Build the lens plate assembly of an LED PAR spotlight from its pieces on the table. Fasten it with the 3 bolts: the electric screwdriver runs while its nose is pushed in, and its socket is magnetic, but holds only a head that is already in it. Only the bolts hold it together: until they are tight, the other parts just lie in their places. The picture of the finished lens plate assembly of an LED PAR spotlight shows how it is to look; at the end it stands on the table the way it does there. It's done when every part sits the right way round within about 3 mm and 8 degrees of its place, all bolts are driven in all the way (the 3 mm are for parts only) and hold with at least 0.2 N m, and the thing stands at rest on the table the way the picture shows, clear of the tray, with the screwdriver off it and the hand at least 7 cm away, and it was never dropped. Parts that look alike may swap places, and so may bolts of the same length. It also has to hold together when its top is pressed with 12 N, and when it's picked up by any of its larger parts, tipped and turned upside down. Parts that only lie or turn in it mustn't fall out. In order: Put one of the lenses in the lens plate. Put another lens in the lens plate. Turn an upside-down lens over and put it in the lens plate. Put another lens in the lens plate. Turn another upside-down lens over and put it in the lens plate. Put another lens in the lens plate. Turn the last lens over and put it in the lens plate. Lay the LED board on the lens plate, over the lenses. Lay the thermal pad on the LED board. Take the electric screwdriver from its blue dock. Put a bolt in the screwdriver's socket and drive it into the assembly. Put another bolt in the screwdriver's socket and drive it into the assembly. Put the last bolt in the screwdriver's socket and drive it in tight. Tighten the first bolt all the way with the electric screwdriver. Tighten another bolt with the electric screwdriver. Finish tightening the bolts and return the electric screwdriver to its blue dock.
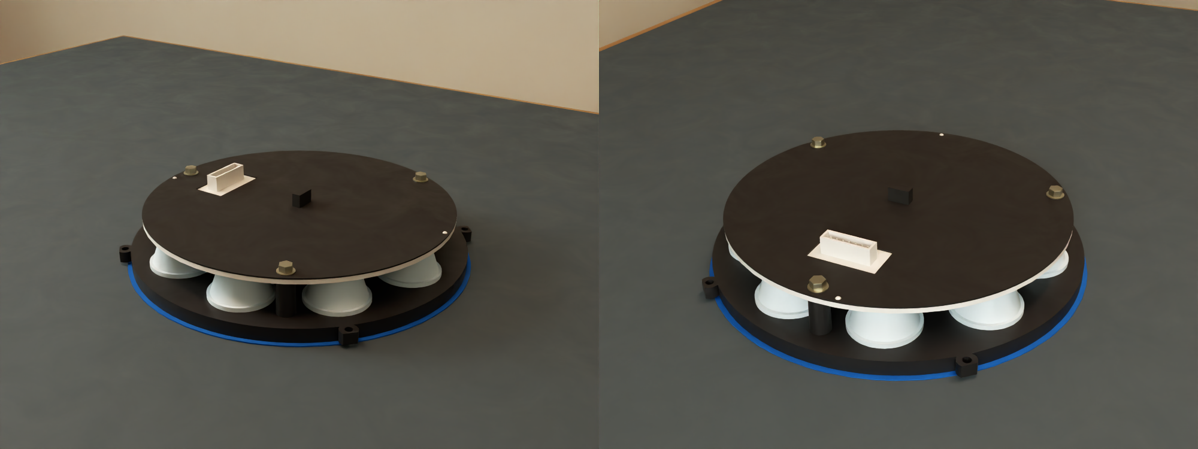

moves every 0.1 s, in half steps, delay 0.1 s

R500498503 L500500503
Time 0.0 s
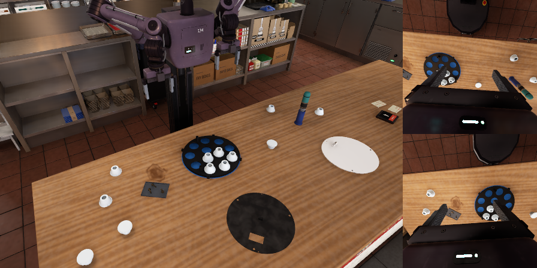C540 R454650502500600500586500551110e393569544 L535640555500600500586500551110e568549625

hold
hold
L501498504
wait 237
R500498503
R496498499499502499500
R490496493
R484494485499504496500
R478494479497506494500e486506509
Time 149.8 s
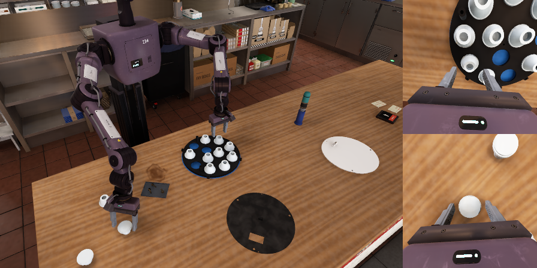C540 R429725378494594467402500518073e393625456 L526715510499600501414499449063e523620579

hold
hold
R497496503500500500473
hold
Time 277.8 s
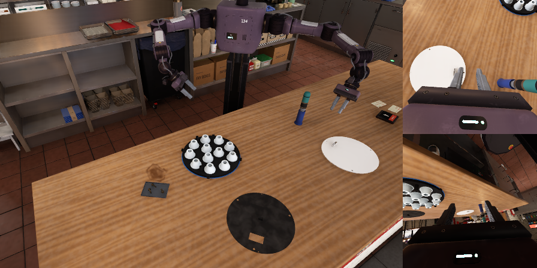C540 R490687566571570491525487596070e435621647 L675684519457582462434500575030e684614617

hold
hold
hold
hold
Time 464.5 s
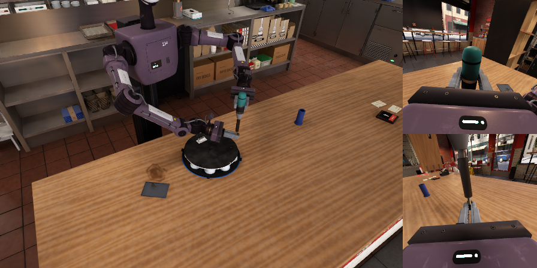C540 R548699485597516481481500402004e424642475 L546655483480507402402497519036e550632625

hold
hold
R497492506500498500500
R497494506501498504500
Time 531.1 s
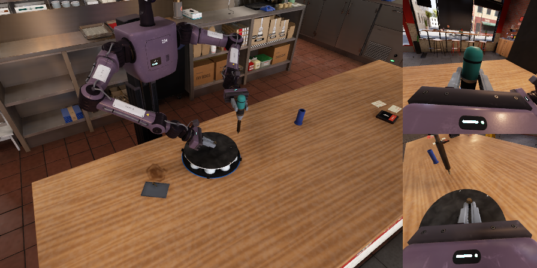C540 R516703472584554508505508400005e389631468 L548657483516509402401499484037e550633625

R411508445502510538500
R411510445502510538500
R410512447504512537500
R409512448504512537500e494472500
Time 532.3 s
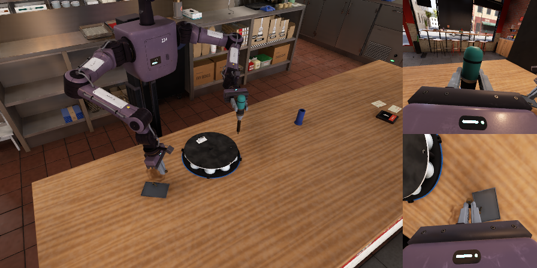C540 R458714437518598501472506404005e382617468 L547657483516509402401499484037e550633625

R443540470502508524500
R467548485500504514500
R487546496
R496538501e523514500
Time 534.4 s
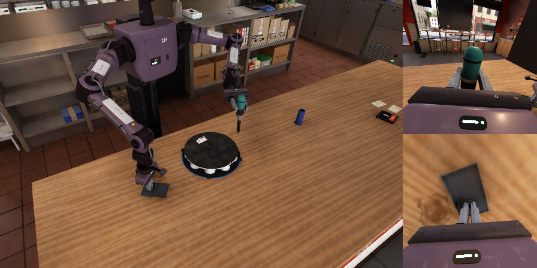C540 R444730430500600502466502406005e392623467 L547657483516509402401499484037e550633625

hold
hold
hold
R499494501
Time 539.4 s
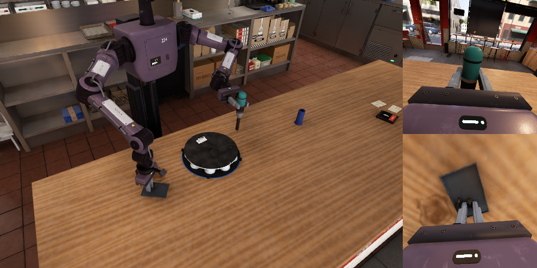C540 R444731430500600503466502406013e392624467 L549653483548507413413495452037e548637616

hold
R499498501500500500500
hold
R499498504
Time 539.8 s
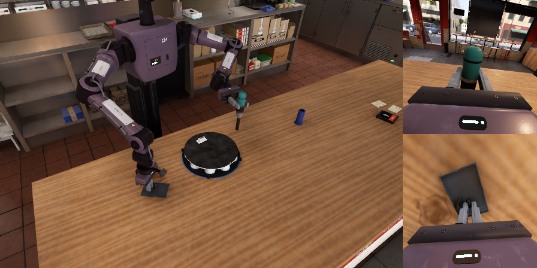C540 R444731430500600502466502406005e392624467 L549653483548507413413495452037e548637616

hold
hold
hold
hold
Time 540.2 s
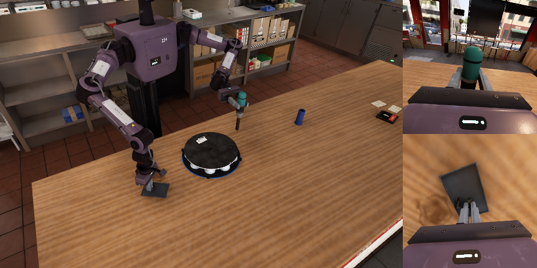C540 R444731430500600502466502406004e392624467 L549653483548507413413495452037e548637616

hold
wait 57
R500496503
R500486503
R501470504
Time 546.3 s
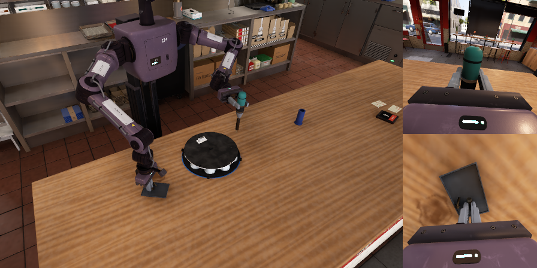C540 R444731430500600502466502406005e392624467 L549653483548507413413495452037e548637616

R516454512498498493500
R537444525501494484500 L499496504499502501500
R556448534501492476500 L499496504499504501500
R570462543501488470500 L500496503
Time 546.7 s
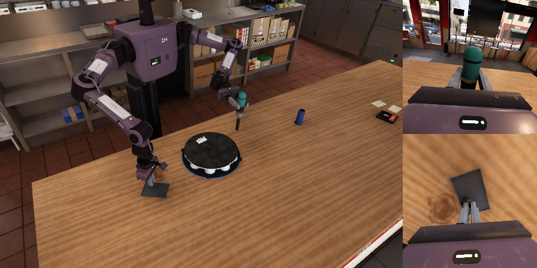C540 R448722432505600502468504405005e387620467 L549653483548507412412494452037e548637616

R579470545499486466500e483496503 L500496503500502500500
R581472545499488466500 L499496501499504499500e501496501
R581472545499488466500e490506502 L497498503499504499500
R582474548501486465500 L499500504501504499500
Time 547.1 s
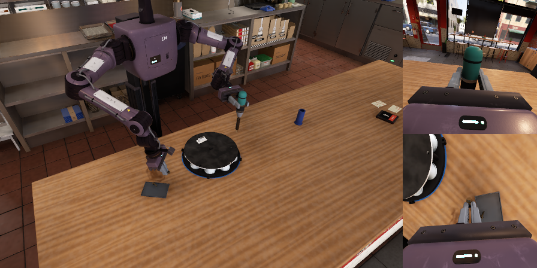C540 R465715441529596503478510403005e382620468 L549653483545506411411494454037e548636617

R581470545501486465500 L501488504500506500500
R577478549499488466500 L499496504500506500500
R577478549499488466500 L496496501500506500500
R577480547501488465500 L499496501500506500500
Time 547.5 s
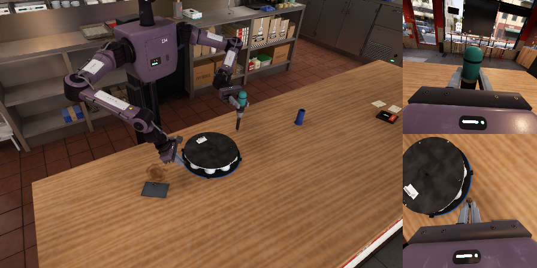C540 R483710451551585507491514401005e380622468 L549653483542507409409494458037e549636619

R577482547501486465500 L499496501499506499500
R579484548499486466500 L499500504499506499500
R579486548499488466500e535524498 L499500504500506500500
R577486549499488466500 L499500501500506500500
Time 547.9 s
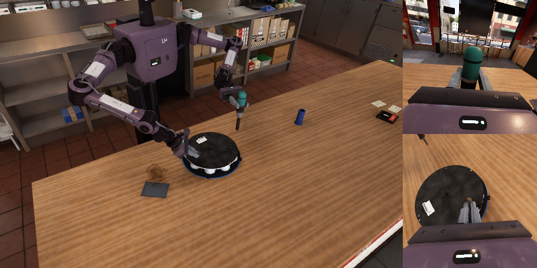C540 R501706461570570514505514401005e383627468 L548653483537506407408495462037e549636620

R577488549499486466500 L499500501
R574490547501488465500 L497504503500504500500
R574490547501488465500 L497504503
R574490547499488466500 L499506501499504501500
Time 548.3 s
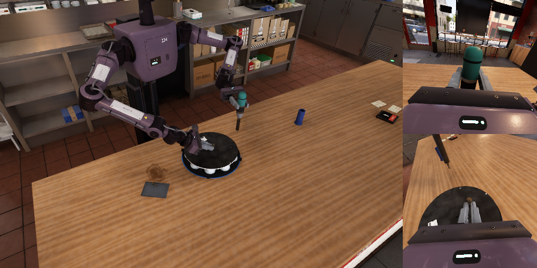C540 R518703471584550522518511402005e392634469 L548654483534507406406495466037e549635621

R574492547499488466500 L499506501
R573496548499488466500 L499504504
R570498545498490470500 L497504503
R564502540500492477500 L497502503
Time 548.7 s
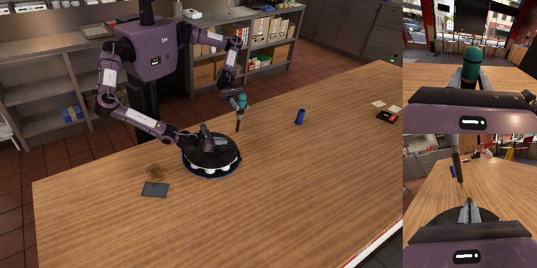C540 R535702481591527530530505405005e404645472 L549656483532507406406494467037e549636621

R551504530500494486500 L496502501
R534508519
R519504510500500497500 L496498501
L496496501499500499500
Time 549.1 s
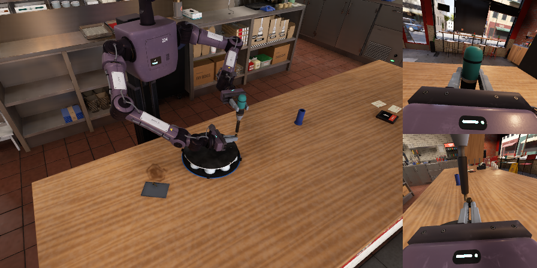C540 R547703487592516534535501406005e416652478 L549657483532507406406494467037e549636621

hold
R497496500
hold
hold
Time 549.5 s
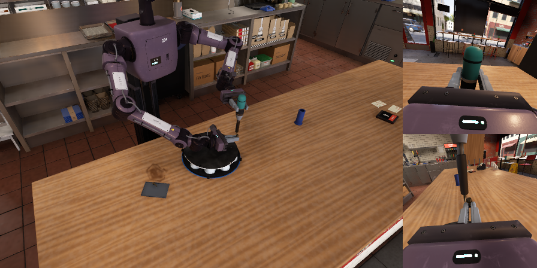C540 R548704488593516534535501406005e417653479 L548657483532507406406494467037e549636621

hold
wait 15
R497494503
R493488507
R492480511
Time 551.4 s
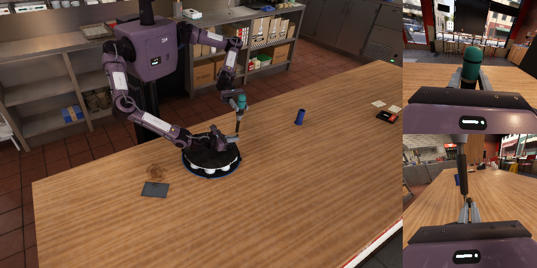C540 R548704488593516534535501406005e417652479 L548657483532507406406494467037e549636621

R495478509
R499480504
R500482503
R500484503
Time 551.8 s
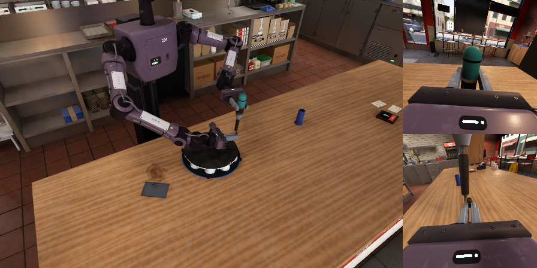C540 R547702489592517534535501406005e415651477 L548656483532506406406494467036e549636621

R500484503
hold
R499490501
hold
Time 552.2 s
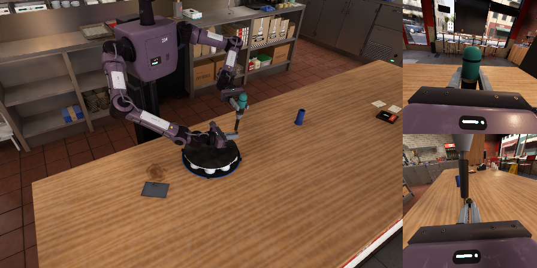C540 R547700489593516534535501406005e415651477 L549656483533506406406495467036e549636621

hold
hold
R500490503
R506492506
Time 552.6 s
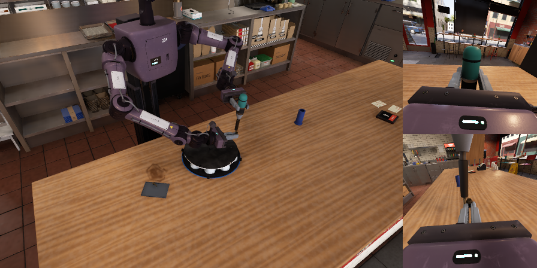C540 R547700489592516534535500406005e415650477 L549656483533506406406496467036e549636621

R514494508
R514494508
R509490505
R503488503
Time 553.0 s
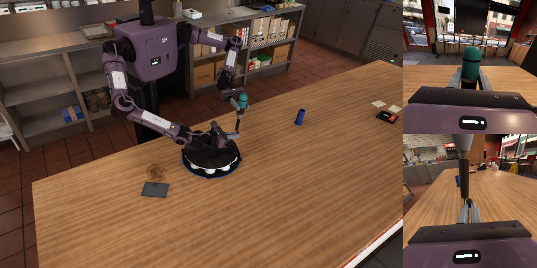C540 R549700490592516534535500406005e417651478 L549656483533506406406497467036e549636621

hold
hold
hold
R501492501500500503500
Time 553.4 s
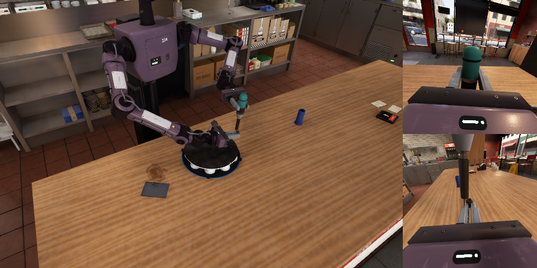C540 R549700490592516534535500406005e417651477 L549655483533505406406497467036e549636621

R499492501499500507500
R499494501497500509500
R499496501496500507500
R499496501
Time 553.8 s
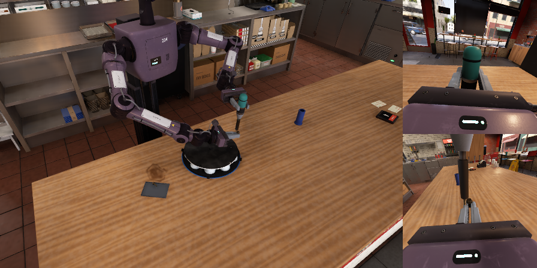C540 R549700490592521534535501406005e417649476 L549656483533505406406496467036e549636621

hold
R501494501500500500500
R501494501
hold
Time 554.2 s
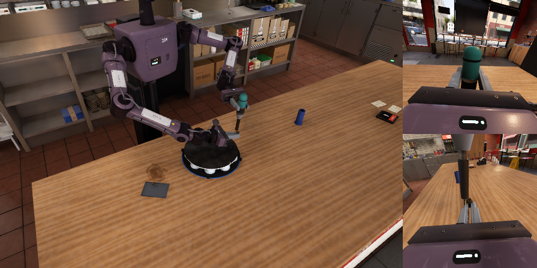C540 R549700490591524534535500406005e417648476 L549656483533506406406497467036e549636621

hold
hold
hold
hold
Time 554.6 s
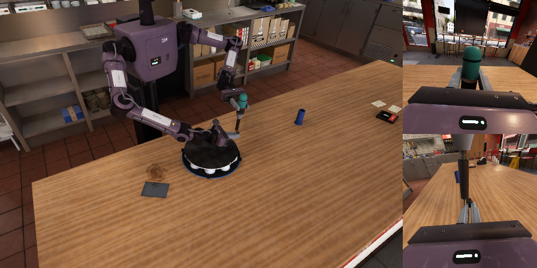C540 R549700490591524534535500406005e417647476 L549656483533505406406496467036e549636621

hold
hold
hold
hold
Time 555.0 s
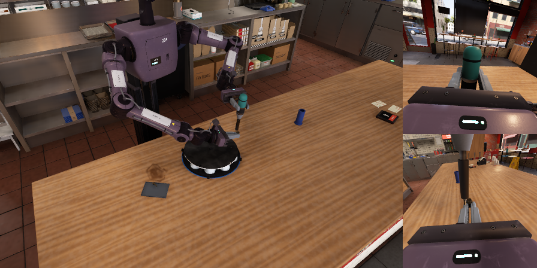C540 R549700490591524534535500406005e417648476 L549656483533505406406496467036e549636621

hold
hold
hold
hold
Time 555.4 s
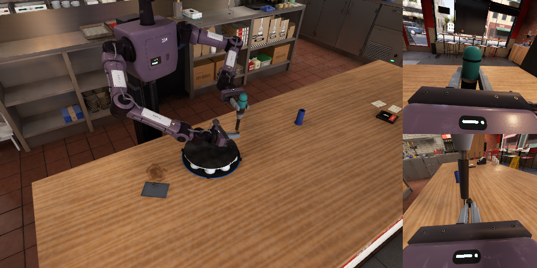C540 R549700490591524534535500406005e417647476 L549656483533506406406497467036e549636621

hold
hold
hold
hold
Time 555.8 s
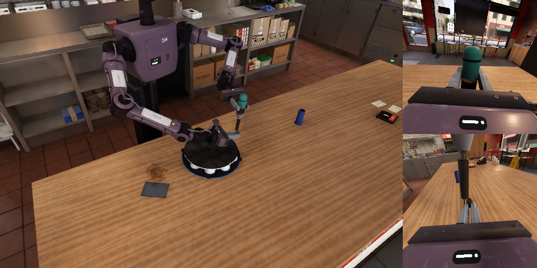C540 R549700490591524534535500406005e417647476 L549656483533506406406497467036e549636621

hold
hold
hold
hold
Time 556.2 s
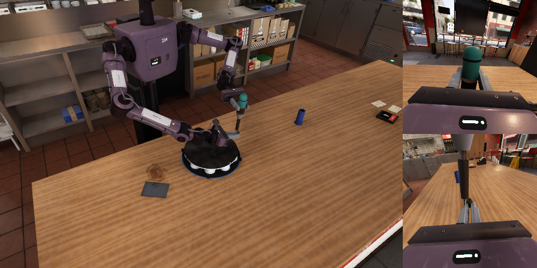C540 R549700490591524534535500406005e417647476 L549656483533506406406496467036e549636621

hold
hold
hold
hold
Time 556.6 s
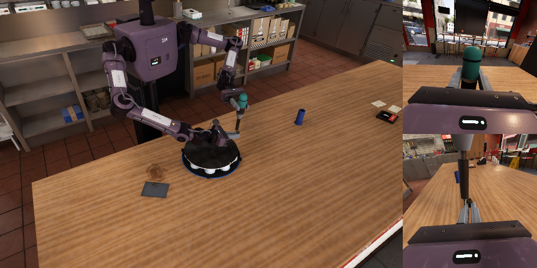C540 R549700490591524534535500406005e417648476 L549656483533506406406496467036e549636621

hold
hold
hold
hold
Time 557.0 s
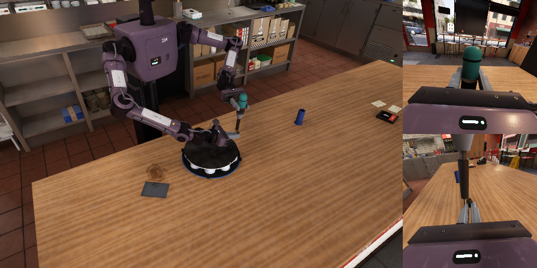C540 R549700490591524534535500406005e417647476 L549656483533506406406497467036e549636621

hold
hold
hold
hold
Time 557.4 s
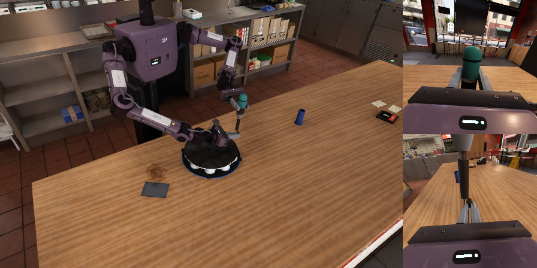C540 R549700490591524534535500406005e417647476 L549656483533505406406496467036e549636621

hold
hold
hold
hold
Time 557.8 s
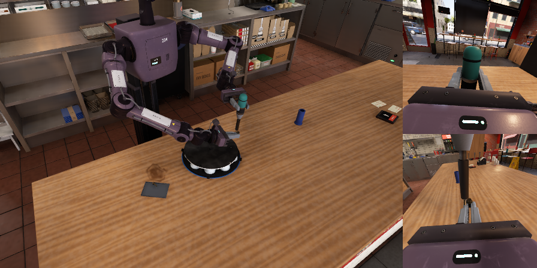C540 R549700490591523534535500406005e417648476 L549656483533506406406496467036e549636621

hold
hold
hold
hold
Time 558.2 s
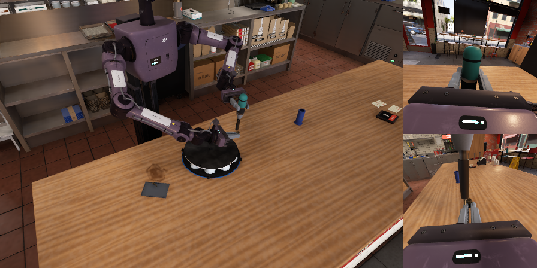C540 R549700490591524534535500406005e417647476 L549656483533506406406497467036e549636621

hold
hold
hold
hold
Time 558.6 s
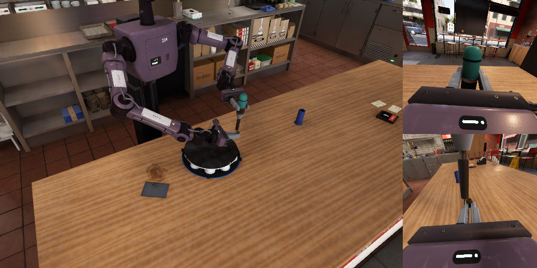C540 R549700490591524534535500406005e417647476 L549656483533505406406497467036e549636621

hold
hold
hold
hold
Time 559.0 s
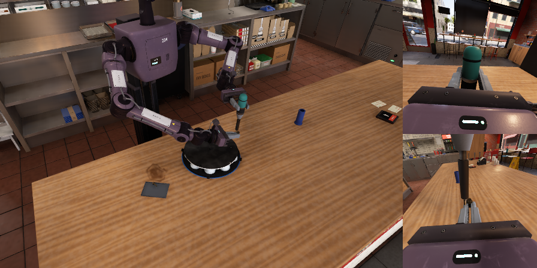C540 R549700490591523534535500406005e417648476 L549656483533505406406496467036e549636621

hold
hold
hold
hold
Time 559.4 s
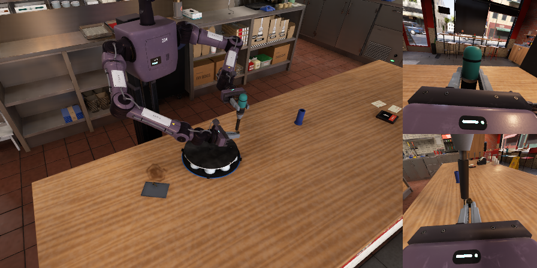C540 R549700490591524534535500406005e417648476 L549656483533506406406496467036e549636621

hold
hold
hold
hold
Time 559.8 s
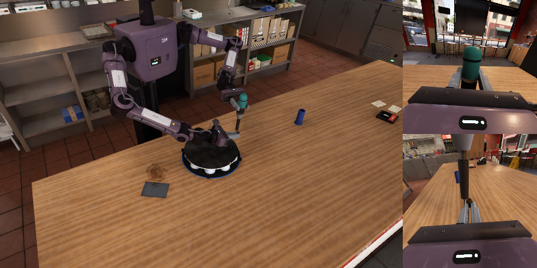C540 R549700490591523534535500406005e417648476 L549656483533505406406496467036e549636621

hold
hold
hold
hold
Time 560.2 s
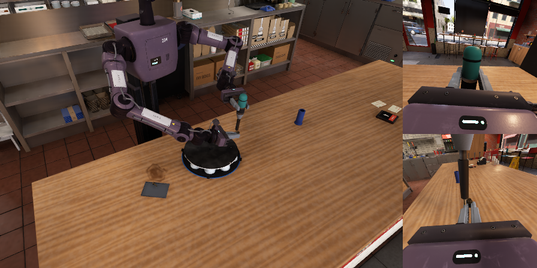C540 R549700490591524534535500406005e417647476 L549656483533505406406497467036e549636621

hold
hold
hold
hold
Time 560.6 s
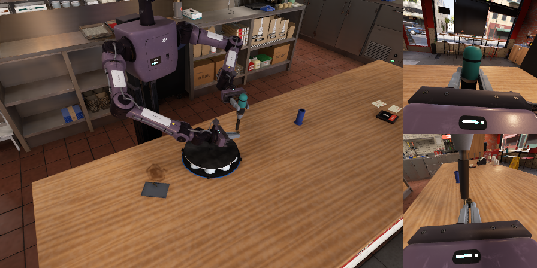C540 R549700490591524534535500406005e417647476 L549656483533505406406496467036e549636621

hold
hold
hold
hold
